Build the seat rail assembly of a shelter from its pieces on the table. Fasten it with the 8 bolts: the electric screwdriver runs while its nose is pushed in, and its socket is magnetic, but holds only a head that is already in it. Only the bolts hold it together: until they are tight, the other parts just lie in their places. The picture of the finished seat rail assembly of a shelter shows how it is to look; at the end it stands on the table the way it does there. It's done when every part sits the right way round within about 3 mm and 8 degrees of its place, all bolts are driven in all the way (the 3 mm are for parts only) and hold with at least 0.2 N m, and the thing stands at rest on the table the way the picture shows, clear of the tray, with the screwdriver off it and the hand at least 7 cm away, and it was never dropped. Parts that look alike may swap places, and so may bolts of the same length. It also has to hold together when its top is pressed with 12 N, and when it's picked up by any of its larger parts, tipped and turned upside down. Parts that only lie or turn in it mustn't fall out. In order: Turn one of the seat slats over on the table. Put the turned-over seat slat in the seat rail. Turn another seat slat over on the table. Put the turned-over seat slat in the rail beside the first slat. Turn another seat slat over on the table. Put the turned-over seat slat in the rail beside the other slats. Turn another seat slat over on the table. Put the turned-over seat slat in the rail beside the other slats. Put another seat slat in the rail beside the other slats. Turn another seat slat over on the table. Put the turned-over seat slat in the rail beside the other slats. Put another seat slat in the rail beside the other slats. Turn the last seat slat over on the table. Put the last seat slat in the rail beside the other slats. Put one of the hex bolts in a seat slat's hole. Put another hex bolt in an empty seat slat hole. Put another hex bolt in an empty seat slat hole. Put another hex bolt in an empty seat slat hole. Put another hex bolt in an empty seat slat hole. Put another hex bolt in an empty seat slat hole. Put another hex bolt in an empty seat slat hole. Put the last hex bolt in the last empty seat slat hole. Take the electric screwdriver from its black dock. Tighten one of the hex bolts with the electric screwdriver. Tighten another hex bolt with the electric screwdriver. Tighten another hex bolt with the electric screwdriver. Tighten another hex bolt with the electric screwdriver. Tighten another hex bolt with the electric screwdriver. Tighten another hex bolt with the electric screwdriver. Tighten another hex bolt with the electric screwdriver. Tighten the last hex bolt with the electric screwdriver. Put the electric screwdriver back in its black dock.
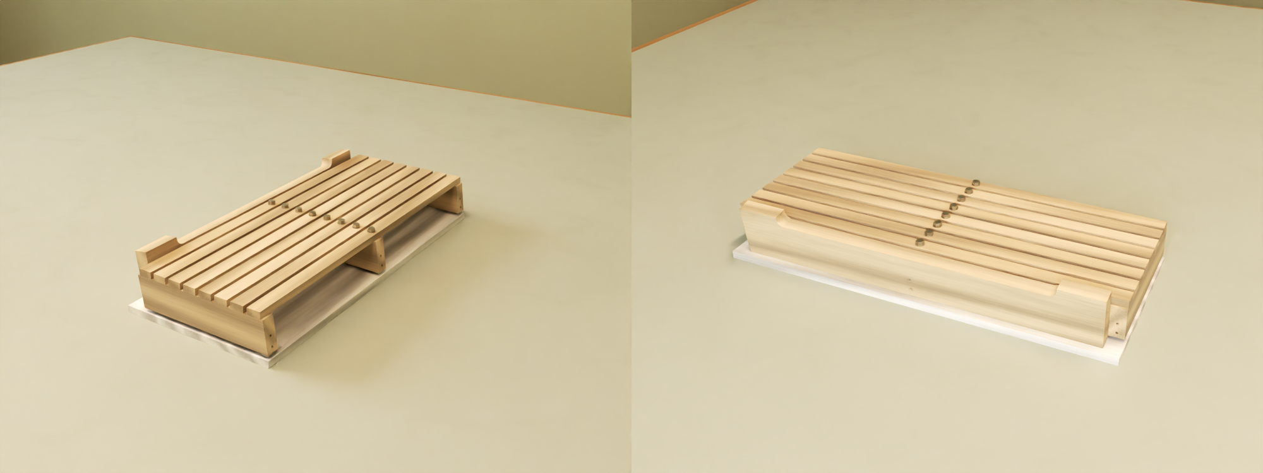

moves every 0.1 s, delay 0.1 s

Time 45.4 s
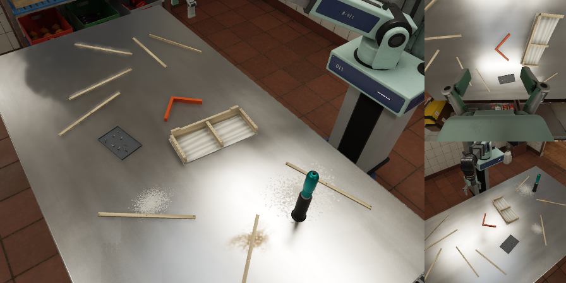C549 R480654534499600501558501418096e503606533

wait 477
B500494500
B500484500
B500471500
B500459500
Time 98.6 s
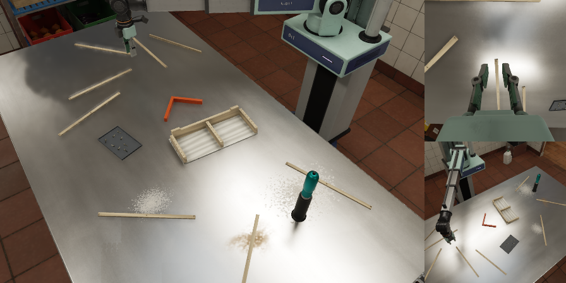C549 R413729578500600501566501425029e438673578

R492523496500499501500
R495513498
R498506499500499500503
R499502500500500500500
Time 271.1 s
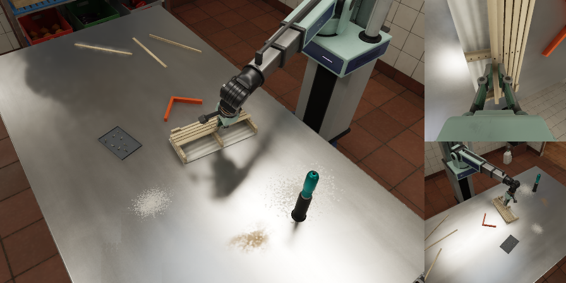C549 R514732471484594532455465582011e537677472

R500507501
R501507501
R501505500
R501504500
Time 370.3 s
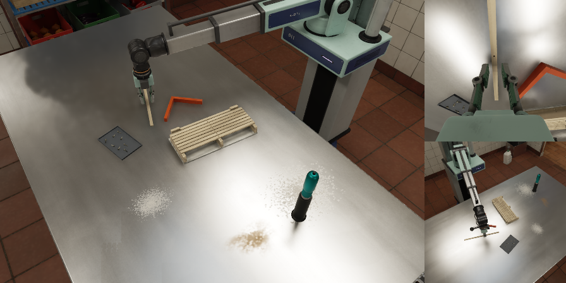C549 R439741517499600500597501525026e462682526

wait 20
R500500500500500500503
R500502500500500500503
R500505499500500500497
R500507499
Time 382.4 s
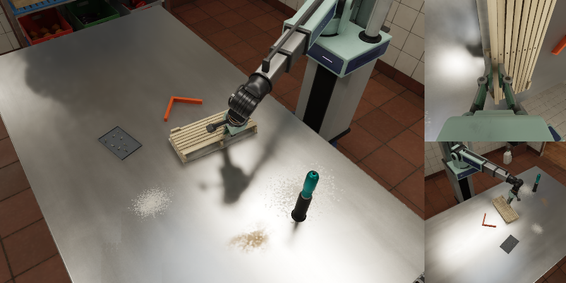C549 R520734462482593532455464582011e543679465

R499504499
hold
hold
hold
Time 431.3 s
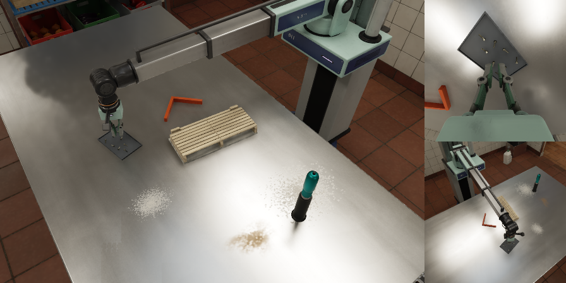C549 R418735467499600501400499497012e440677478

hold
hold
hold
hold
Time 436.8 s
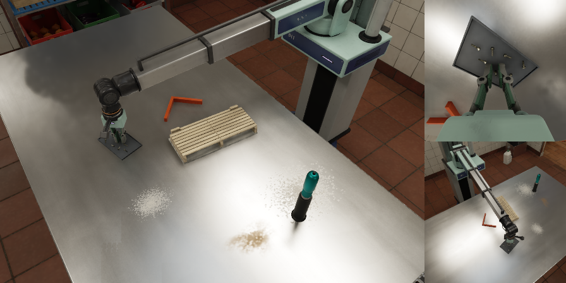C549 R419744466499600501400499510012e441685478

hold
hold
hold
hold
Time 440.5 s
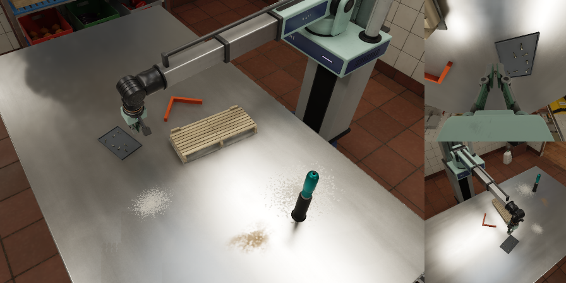C549 R439730465485596525427506432006e468674466

R537497500521457495500
R537497500522458494500
R537497499523458494500
R537497499523459493500
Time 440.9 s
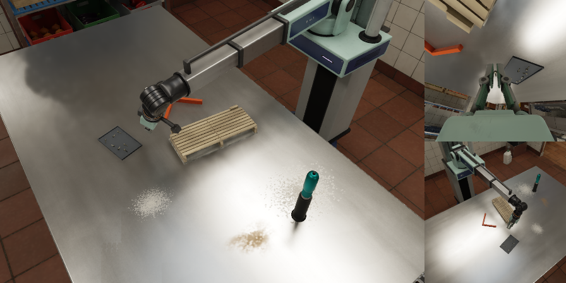C549 R450729465475590537463527411006e481676462

R537497499525460492500
R537496499526461491500
R537495500527462490500
R536495500528463489500
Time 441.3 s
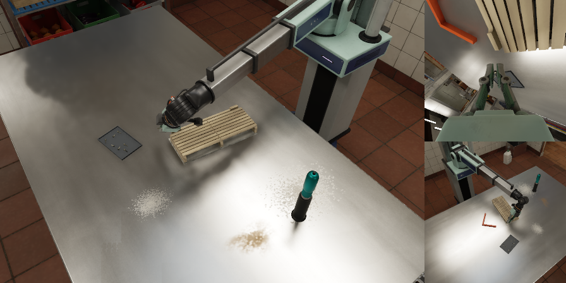C549 R464728464461578548515557419006e503681456

R536496500529464489500
R536497498530465488500
R536497497531466488500
R535496497533467488500
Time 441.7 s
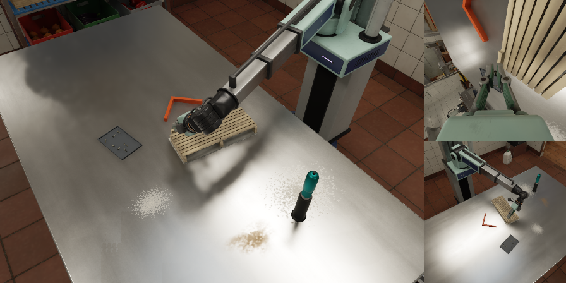C549 R477726464449566555551575457006e521686453

R535496497534468488500
R536495497535469488500
R538494497536471488500
R538495498537473488500
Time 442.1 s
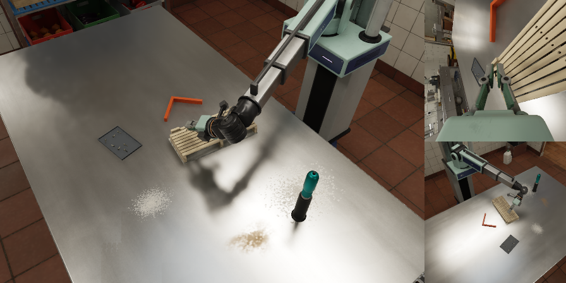C549 R489725463436550558567573511006e539692452

R537496499538474488500
R536497499539475488500
R536498499540477489500
R533498498541478489500
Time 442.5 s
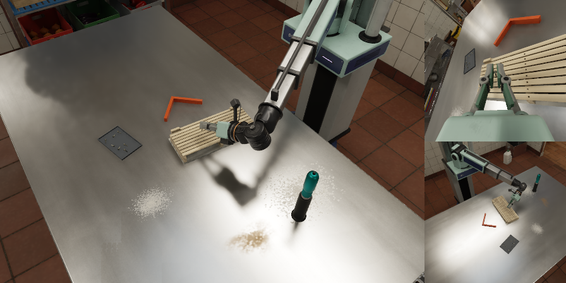C549 R502724462424533556565547560006e556699453

R526498499541480490500
R520501499536484492500
R518510499525489495500
R517517498
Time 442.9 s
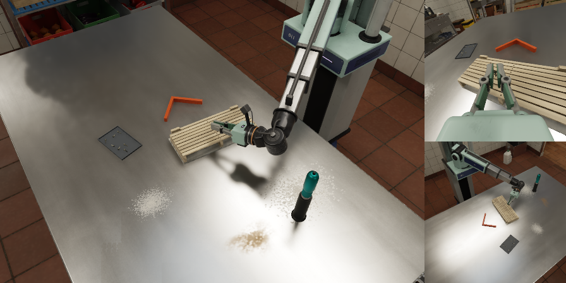C549 R510724462416519551554513583006e565704455

R512519498505498499500
R507516498
R503510499
hold
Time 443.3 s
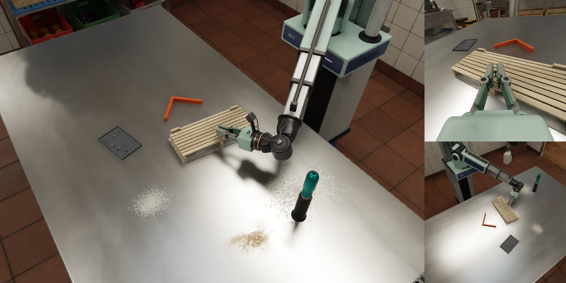C549 R514730462415516550551506586006e570711456

hold
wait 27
R500501500
R500503500
R500505501501500500500
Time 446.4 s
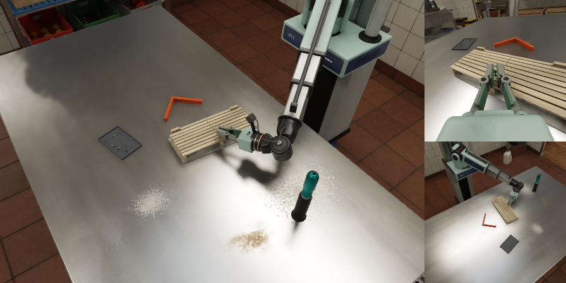C549 R514731462415517550552506585006e570712455

R500506501
R500506501
R500505500
R500505500
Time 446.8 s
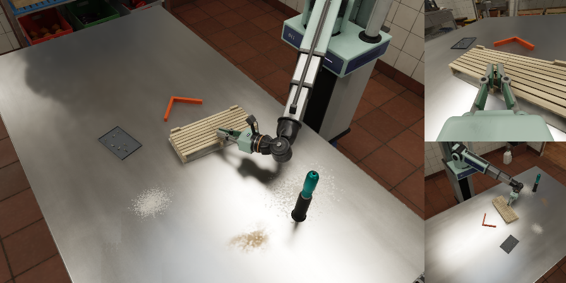C549 R514732462415516550551505586006e570714455

R500504500
hold
R500502500500500499500
hold
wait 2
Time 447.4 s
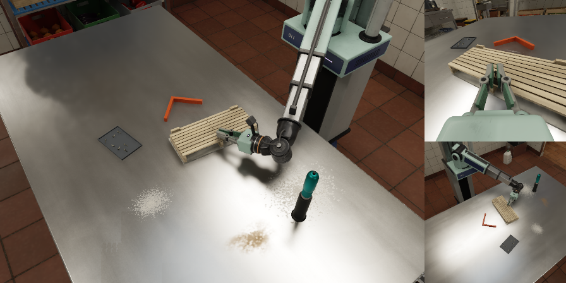C549 R514733462415516550551505586006e570715455

hold
hold
hold
R499502500
R498502500
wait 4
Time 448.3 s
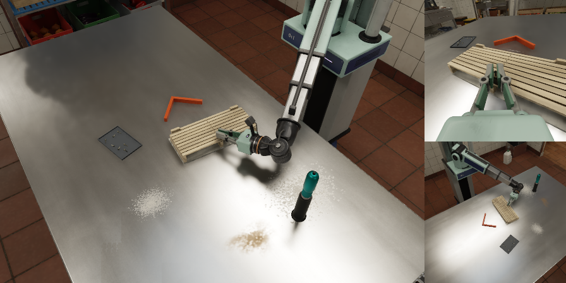C549 R513733462415517550552505586006e570715455

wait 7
R500501500
R500502501
R500503501
R500503501
R500503501
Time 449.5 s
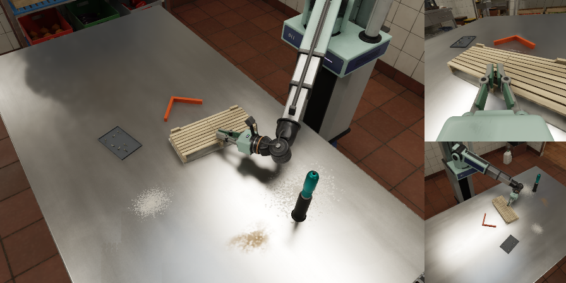C549 R513734462415516550551505586006e570716455

R500503500500500500514
R500502500500500500507
hold
hold
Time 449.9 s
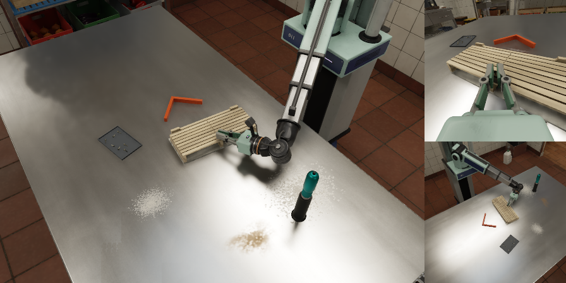C549 R513735462415516550551505586007e570716455

R499500500
R499497500
R500493500
R500490500
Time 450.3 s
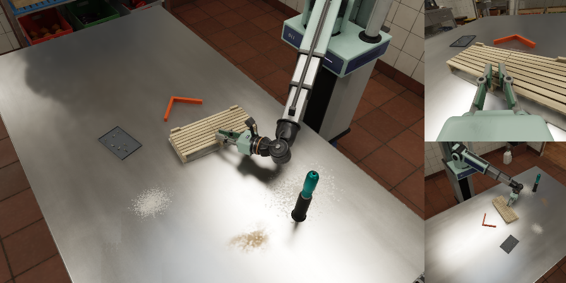C549 R513735462415516550551505586013e570716456

R501490501
R501493501
hold
hold
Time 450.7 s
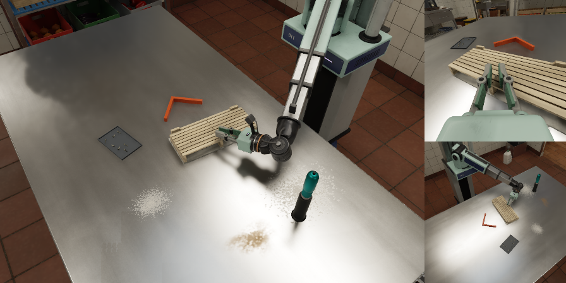C549 R513732462415516550551505586013e570713456

hold
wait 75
R500495499
R499487499
R493476500
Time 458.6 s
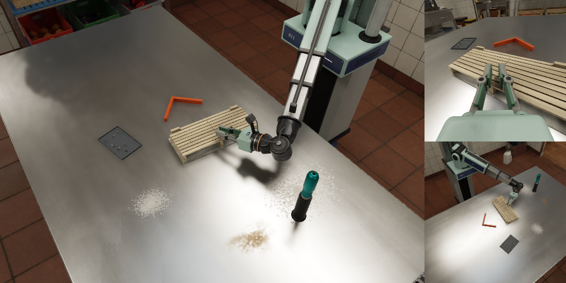C549 R514731462415516550551505586013e570712456

R484465502
R476465503494503502500
R474474503483510504500
R476486503471515507500
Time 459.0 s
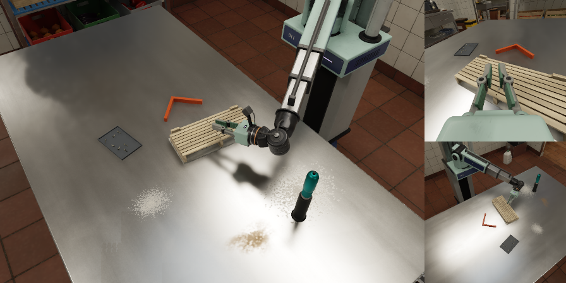C549 R508720463416518551553509584013e564702456

R479495502463517510500
R478500503460519512500
R474503503459521512500
R467504504460523512500
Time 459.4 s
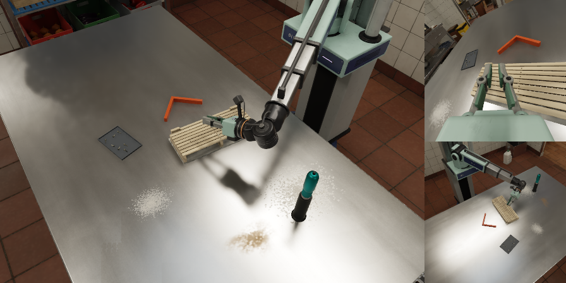C549 R501718463423530556564542565013e556695454

R463505504461524513500
R462505503462526513500
R462504502463528514500
R463504501464529513500
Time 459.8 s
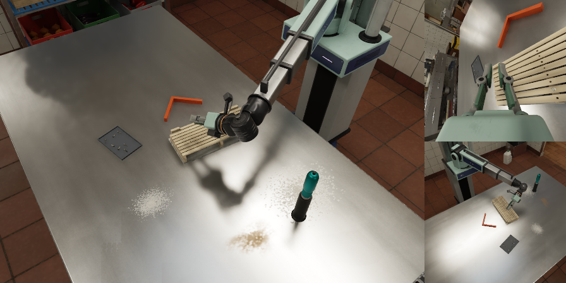C549 R488720465435549558566574512013e535687453

R463503501466530514500
R463503502467532513500
R462503503468533513500
R463503504469534513500
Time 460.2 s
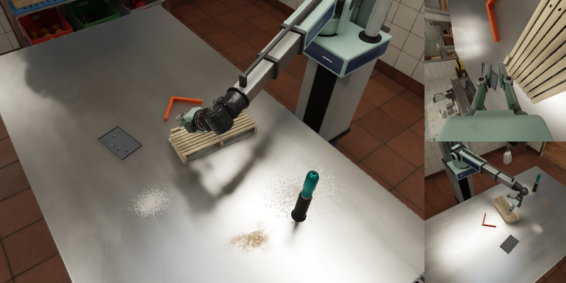C549 R477720465446562557552578465013e522682453

R464504505470535513500
R464505504471536512500
R463504502472537512500
R463505500473538511500
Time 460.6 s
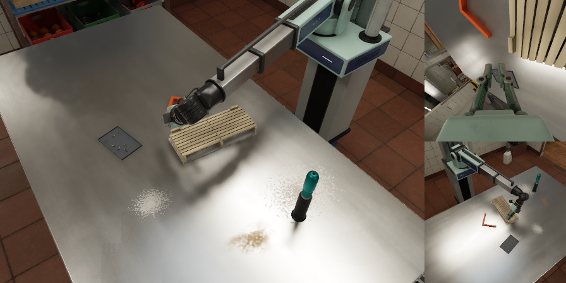C549 R464722466458574552518563424013e505677456

R462505501474539511500
R462505502475540510500
R463504503476541509500
R463504503477541508500
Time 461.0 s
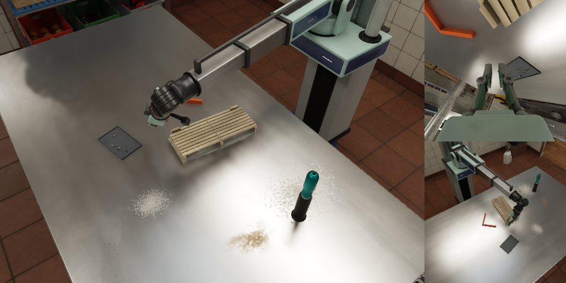C549 R451723467470585543473536411013e487674460

R461503502478542507500
R460503501479542506500
R460503501480543504500
R462504502481544503500
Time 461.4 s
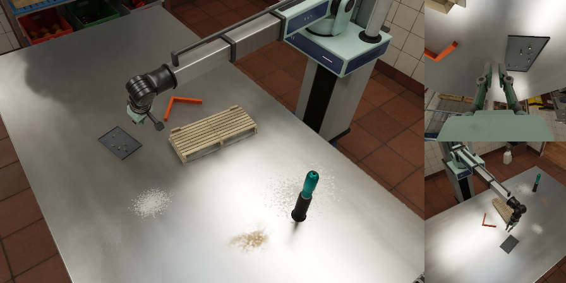C549 R436725468482594530426507433013e464670467

R463504503482544502500
R463505503483545501500
R463505503484545500500
R467506501485545499503
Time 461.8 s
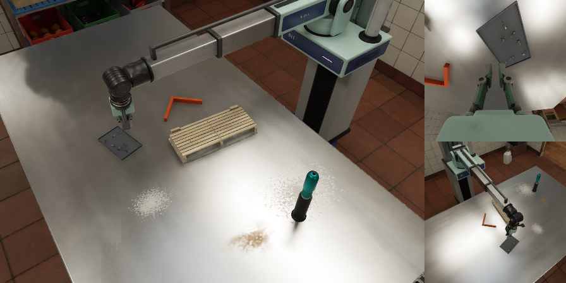C549 R425726469491598517404496473013e451670473

R474505501486545497500
R479509501488537497500
R479516502493523498500
R482521501497510499496
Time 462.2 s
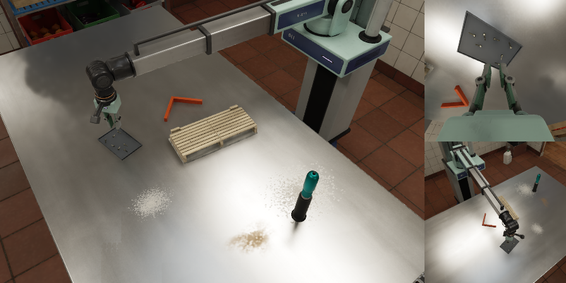C549 R415729470499600502404499528017e436672481

R487521500499503500500
R494514500
R498507500
hold
